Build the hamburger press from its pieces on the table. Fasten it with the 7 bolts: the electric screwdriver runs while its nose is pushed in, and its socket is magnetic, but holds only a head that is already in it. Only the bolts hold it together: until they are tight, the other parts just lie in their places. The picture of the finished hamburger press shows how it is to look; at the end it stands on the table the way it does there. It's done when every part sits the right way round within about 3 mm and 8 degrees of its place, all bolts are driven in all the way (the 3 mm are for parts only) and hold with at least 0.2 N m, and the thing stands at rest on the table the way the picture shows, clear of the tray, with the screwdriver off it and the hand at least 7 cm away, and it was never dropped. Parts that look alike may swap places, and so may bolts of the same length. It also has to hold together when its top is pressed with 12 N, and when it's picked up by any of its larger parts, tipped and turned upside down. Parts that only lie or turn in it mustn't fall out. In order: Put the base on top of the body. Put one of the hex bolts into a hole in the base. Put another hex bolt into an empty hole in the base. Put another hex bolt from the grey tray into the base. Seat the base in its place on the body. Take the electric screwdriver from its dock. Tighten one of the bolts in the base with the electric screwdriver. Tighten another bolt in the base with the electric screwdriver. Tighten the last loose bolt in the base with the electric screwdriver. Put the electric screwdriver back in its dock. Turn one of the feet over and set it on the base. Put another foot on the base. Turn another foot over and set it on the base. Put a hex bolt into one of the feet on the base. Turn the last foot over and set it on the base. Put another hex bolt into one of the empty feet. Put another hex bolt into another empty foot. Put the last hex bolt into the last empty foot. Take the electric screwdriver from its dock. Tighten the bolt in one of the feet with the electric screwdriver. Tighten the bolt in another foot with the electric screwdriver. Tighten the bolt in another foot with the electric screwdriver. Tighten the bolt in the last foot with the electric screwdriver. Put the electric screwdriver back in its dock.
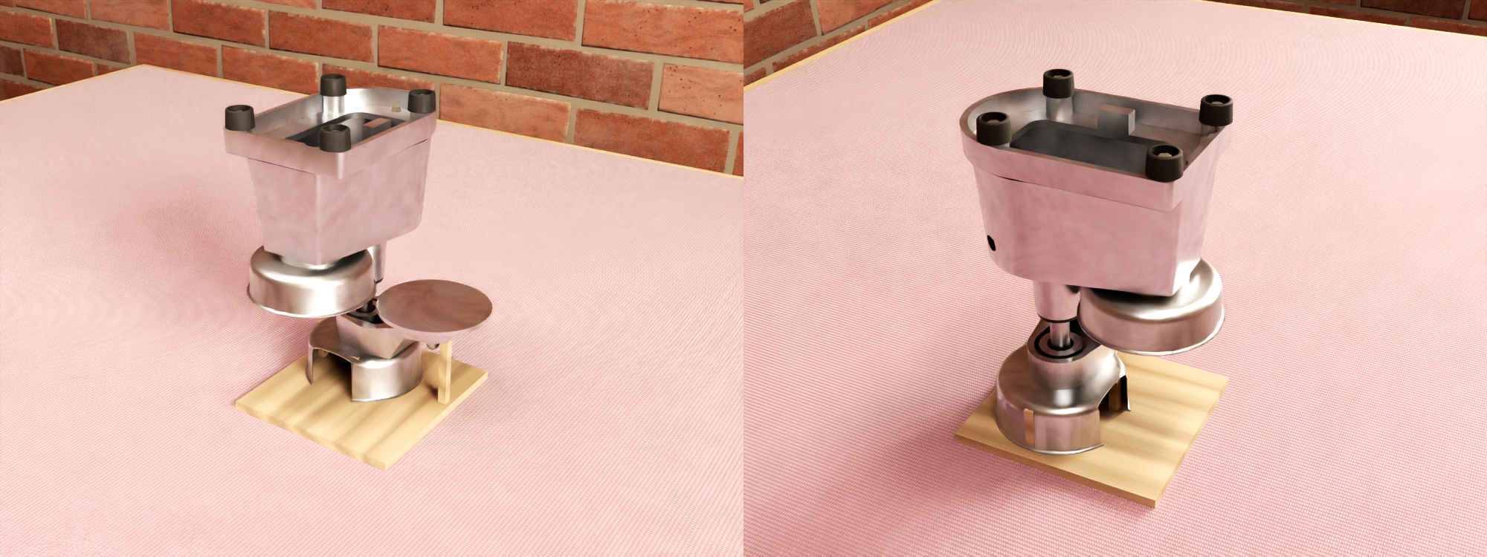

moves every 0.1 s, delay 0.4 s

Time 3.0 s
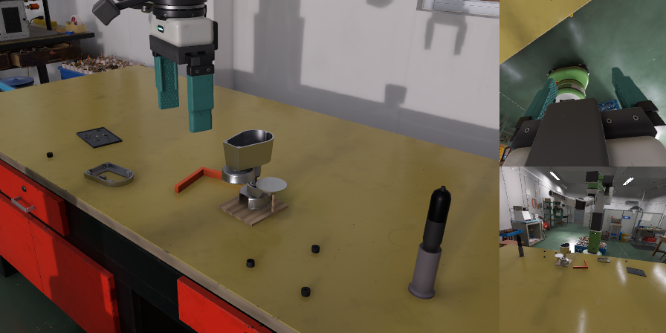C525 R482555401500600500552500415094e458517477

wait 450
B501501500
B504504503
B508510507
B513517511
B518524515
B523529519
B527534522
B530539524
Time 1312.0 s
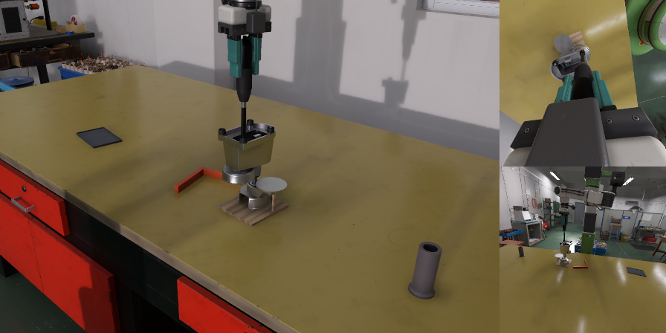C525 R501562487500600501420500440032e461512558

hold
hold
hold
hold
hold
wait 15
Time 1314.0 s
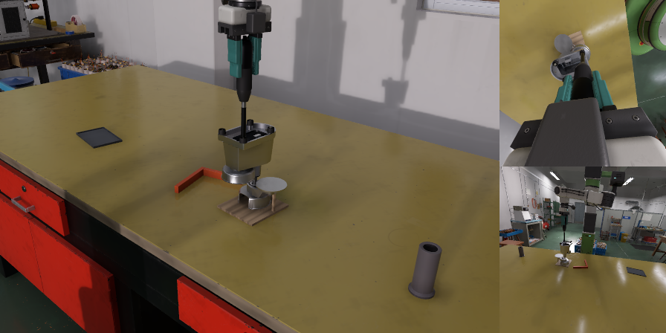C525 R501562487500600501420500440032e461512558

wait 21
R500501500
hold
R500502500
hold
R500503500
hold
hold
R500502500
hold
R500503500
hold
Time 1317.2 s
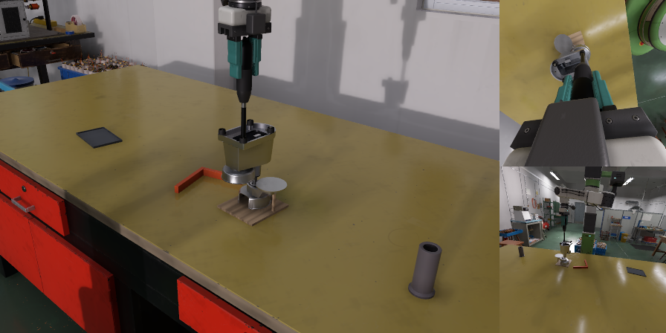C525 R501563487500600500420500440032e461512558

hold
R500503500
hold
hold
hold
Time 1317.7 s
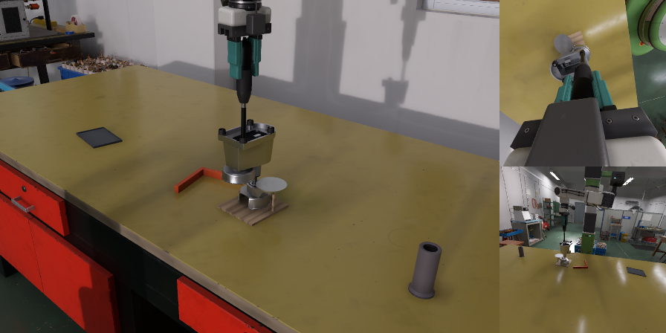C525 R501563487500600500420500440032e461513558

R500503500
hold
hold
R500503500
hold
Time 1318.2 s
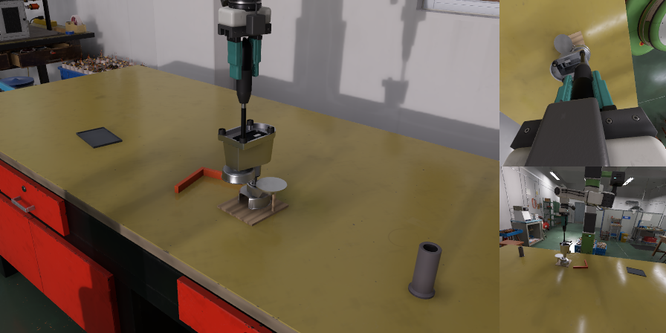C525 R501563487500600500420500440032e461513558

R500503500
hold
R500503500
hold
R500503500
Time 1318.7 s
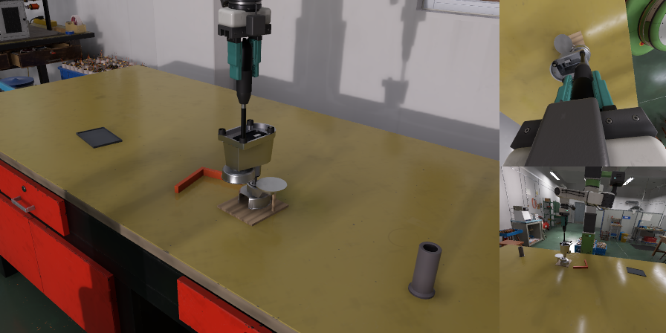C525 R501563487500600500420500440032e461513558

hold
hold
R500503500
hold
R500503500
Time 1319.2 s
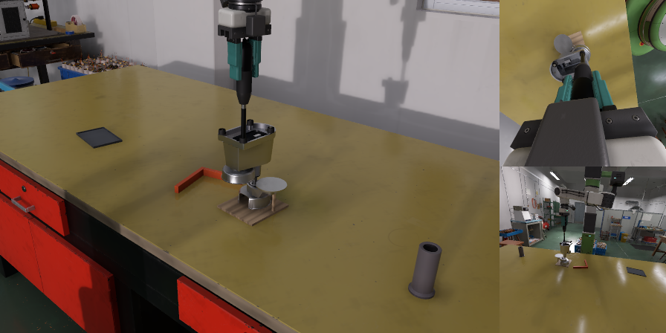C525 R501564487500600500420500440032e460513558

hold
R500503500
hold
hold
R500503499
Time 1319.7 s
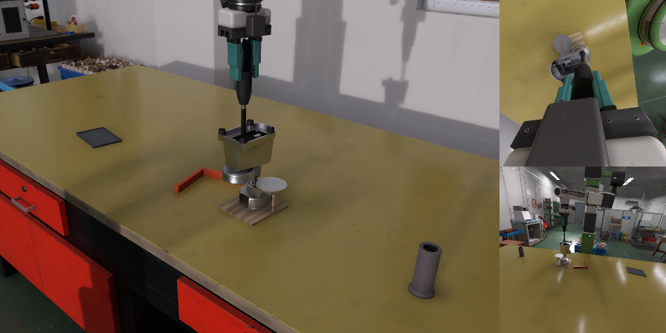C525 R501564487500600500420500440032e460513558

hold
R500503500
R500503500
hold
hold
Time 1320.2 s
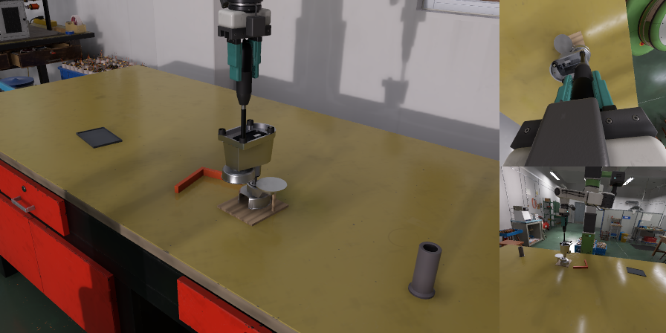C525 R501564487500600501420500440032e461513558

hold
hold
hold
hold
hold
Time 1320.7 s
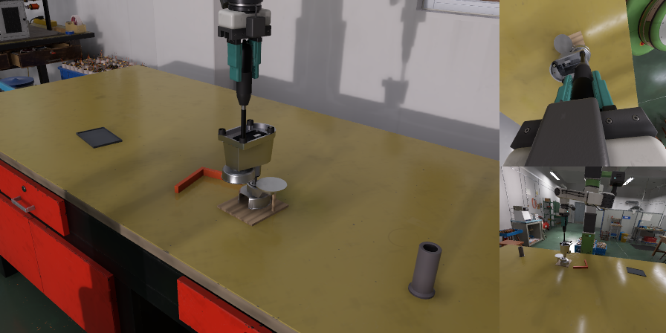C525 R501564487500600501420500440032e461513558

hold
hold
hold
hold
hold
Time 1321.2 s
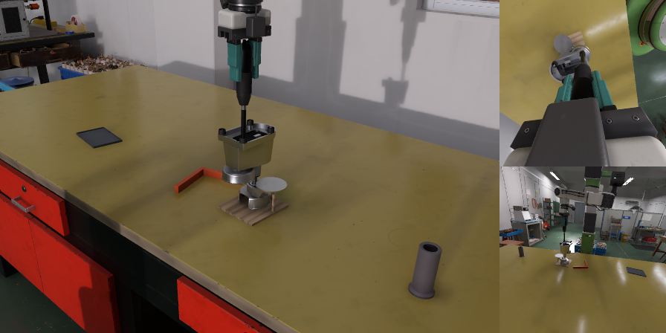C525 R501564487500600501420500440032e461513558

hold
hold
hold
hold
hold
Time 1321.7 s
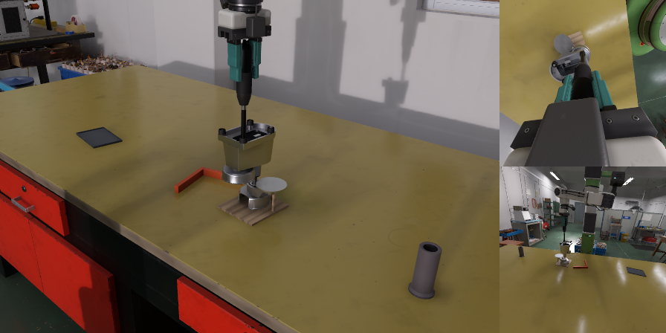C525 R501564487500600501420500440032e461513558

hold
hold
hold
hold
hold
